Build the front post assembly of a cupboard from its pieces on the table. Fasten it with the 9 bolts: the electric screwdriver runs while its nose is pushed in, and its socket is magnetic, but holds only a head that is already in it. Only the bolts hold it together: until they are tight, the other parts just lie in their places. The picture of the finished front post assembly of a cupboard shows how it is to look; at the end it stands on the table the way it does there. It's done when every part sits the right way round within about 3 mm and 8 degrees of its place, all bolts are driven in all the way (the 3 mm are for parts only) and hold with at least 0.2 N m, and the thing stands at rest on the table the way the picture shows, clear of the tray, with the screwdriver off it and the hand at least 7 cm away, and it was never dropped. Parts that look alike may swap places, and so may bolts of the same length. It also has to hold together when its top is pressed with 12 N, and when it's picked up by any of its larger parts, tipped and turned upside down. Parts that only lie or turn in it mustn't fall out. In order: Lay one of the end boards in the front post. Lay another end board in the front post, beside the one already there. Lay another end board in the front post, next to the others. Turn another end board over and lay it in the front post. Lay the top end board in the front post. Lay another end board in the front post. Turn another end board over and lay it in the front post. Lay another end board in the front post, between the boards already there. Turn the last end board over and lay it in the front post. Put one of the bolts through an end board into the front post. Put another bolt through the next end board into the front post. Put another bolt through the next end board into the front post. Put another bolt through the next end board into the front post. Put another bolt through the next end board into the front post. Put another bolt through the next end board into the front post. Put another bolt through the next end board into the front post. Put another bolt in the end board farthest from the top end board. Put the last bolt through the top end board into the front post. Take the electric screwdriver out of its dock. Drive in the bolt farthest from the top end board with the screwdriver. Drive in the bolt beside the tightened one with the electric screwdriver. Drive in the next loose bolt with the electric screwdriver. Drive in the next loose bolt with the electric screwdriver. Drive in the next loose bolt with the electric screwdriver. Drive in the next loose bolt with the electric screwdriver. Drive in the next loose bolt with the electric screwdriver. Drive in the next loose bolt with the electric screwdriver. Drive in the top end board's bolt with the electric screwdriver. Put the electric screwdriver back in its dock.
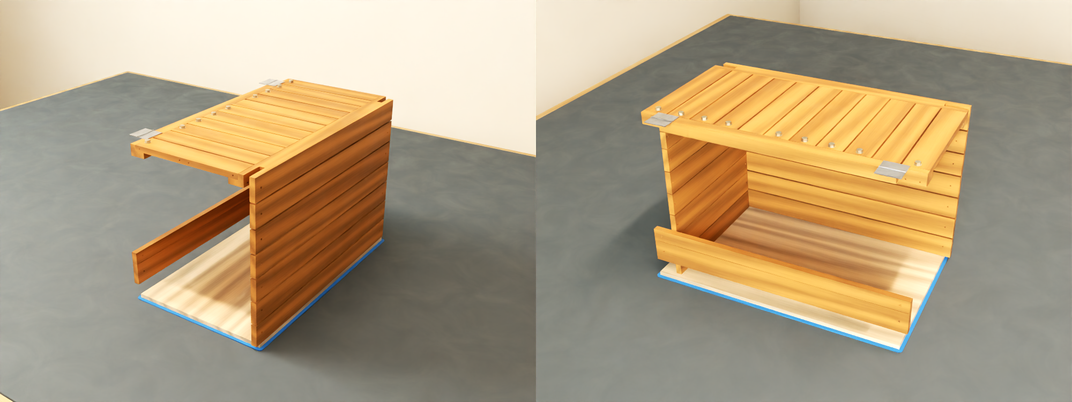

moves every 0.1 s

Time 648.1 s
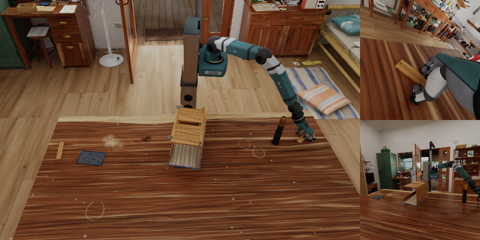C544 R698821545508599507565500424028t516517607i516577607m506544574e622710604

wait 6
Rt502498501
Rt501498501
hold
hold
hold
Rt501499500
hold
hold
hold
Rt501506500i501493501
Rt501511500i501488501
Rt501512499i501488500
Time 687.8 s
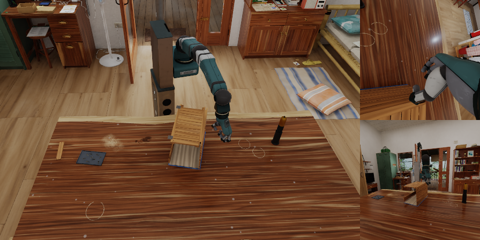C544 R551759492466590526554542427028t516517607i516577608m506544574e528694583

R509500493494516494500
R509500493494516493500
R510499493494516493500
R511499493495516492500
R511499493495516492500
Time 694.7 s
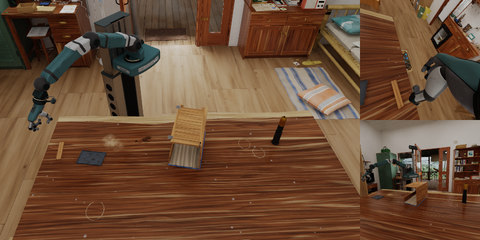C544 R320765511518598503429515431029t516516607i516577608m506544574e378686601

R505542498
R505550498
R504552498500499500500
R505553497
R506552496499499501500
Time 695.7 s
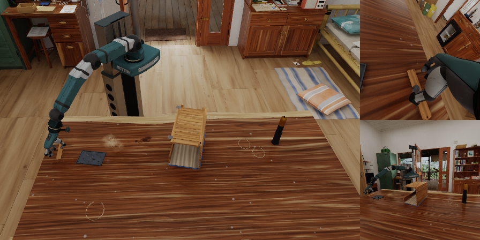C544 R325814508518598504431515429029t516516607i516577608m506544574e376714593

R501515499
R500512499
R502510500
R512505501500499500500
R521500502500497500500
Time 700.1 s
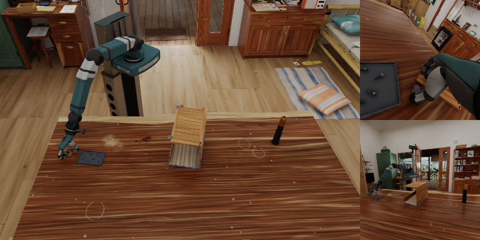C544 R341821507516597482426500433029t516517607i516577608m506544574e382706591

Rt501512500i501488500
hold
Rt501511500i501488500
Ri501495500
Rt500501500i500499500
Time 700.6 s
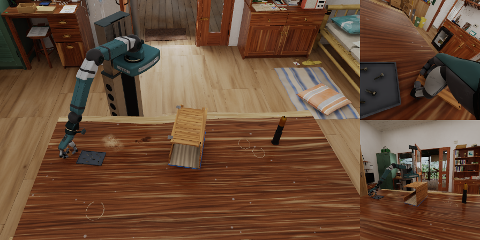C544 R341821507516597482426500433012t517527607i518565608m506544574e382706591

Rt499494499i500497498m500500499
Rt499497498i501494497m500500497
Rt499501499i501493497
Rt500504499i501496498m500500497
Rt501507499i501493499m500500497
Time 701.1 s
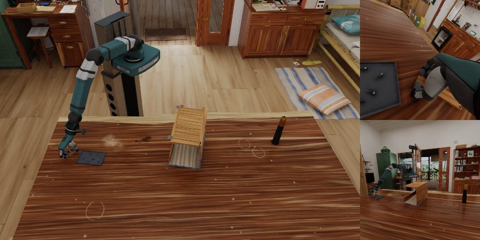C544 R341821508516597482426500433013t517525606i518563607m506544570e382706591

Rt501507498i501492498m500500497
Rt500505498m500500497
Rm500500497
Ri502491496m500500497
Rm500500497
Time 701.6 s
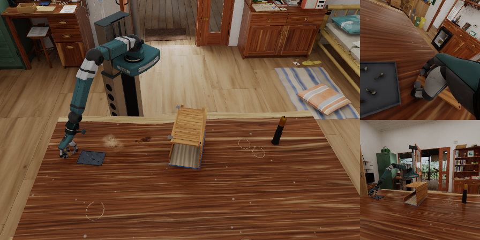C544 R341821508516597482426500433012t517527607i518564608m506544565e382706591

hold
Rm500501498
hold
hold
hold
hold
hold
hold
hold
hold
hold
hold
hold
hold
hold
hold
hold
hold
hold
Rt500504497
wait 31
R500501499t501504497
R499499499
R499496499
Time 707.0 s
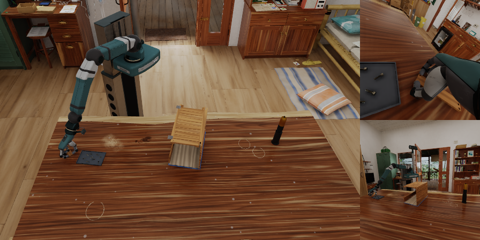C544 R341821507516597482426500433012t519527607i518564608m506545563e382706591

R500493500
R501488501t499504497
R500484500
R499476500499501500500
R498467501496504499500
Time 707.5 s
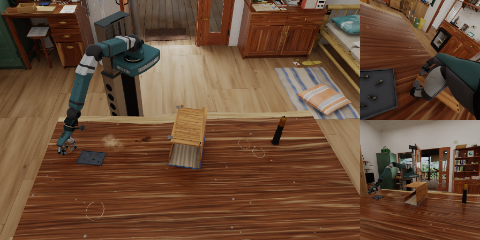C544 R341811507516597480425499434012t519527607i518564608m506545563e382700592

R496464504493507498500
R495465506489509498500
R493469505487510497500
R492472505486511497500
R491476504486511497500i501490495
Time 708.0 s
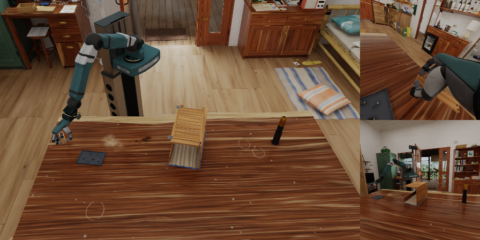C544 R338794509514589456414489450012t519527607i518564608m506545563e383686598

R490480504486510496500
R491484504485510496500t498504497
R492487506485509496500
R492490506485509496500
R491495506484508496500
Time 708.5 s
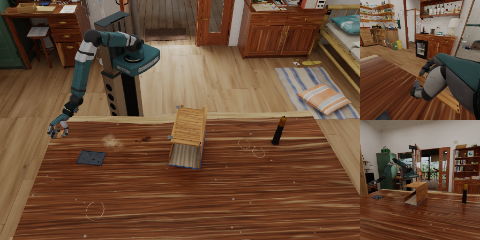C544 R333785511510572431406484470012t518527607i518563608m506545563e382682600

R491499505484508496500
R492500504484507495500
R492501504484507495500
R492502505483506496500
R492503505483506496500
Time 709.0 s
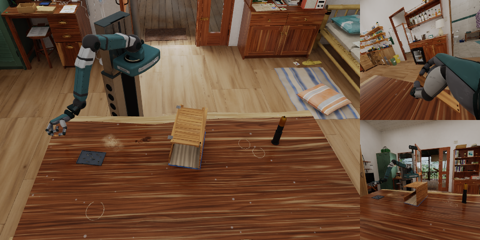C544 R328785513504548412402485487012t518527607i518563608m506545563e379689599

R492503505483505495500
R491502504482505495500
R491503504482504495500
R491504504483503495500
R491503505483503495500
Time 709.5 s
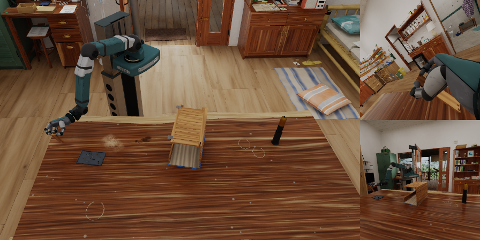C544 R324785515500517401400492498012t518527607i518563608m506545563e375700597

R492503505482502495500
R492503505483502496500
R492503505484501496500
R492503504486500496500
R494503503489500497500
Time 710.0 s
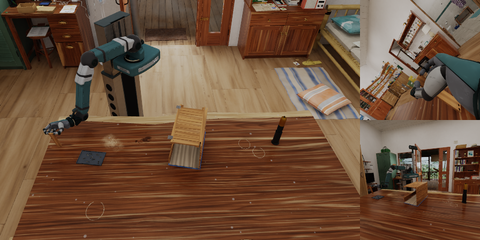C544 R320786517499488401400499502012t518527607i518563608m506545563e372713596

R496502502493500498500
R498501502496500499500
hold
hold
Rt498504497
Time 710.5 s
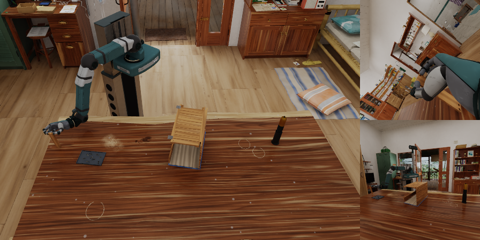C544 R319786517498483401400500502012t518527607i518563608m506545563e371717596

hold
hold
hold
Rt499504496
hold
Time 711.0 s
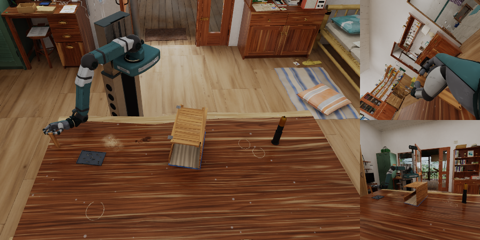C544 R319786517498483401400500502012t517527607i518564608m506545563e371717596

hold
hold
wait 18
R502503503
R503507507t498504497
R503507513501501500500
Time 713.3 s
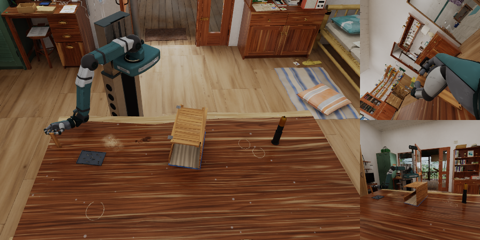C544 R320787519498483401400500502012t517527607i518564608m506545563e371718596

R501505519502502500500t499503498i502492497
R501506528504503500500t500501499i501497499
R502509534506504500500t500499500i500501500
R504515538509504500500i499501500
R505519539512504499500
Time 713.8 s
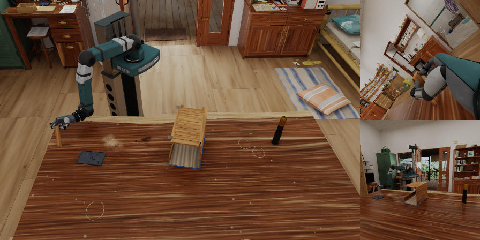C544 R321793536492495400400500508013t518526607i518564609m506545563e368713599

R505520533515504499500t499501500i499502500m500499503
R504520525516502499500t500502499m500500506
R503520520517501499500i500501499m500500506
R502521517518501498500m500499505
R501518514518500498500
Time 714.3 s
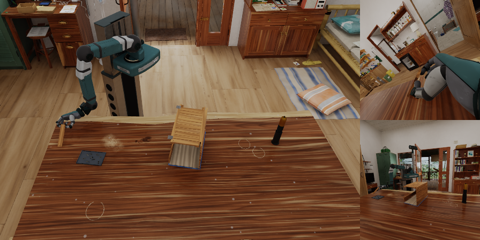C544 R323805548489526404401500512012t518528606i517566608m506544570e365708603

R500515510517499499500
R500513507515498499500
R499510505514498499500
R497509504513498499500
R496508503512498500500
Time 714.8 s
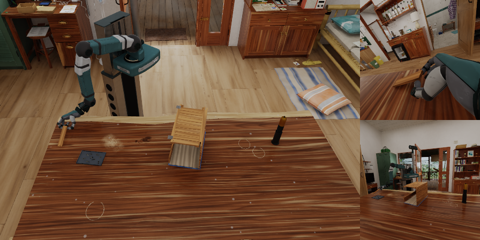C544 R323812552492550414400499508012t518528606i517566608m506543571e364702605

R496508502512497500500
R497508502512497499500
R497508502511497499500
R496507502510497500500
R497506501509497500500
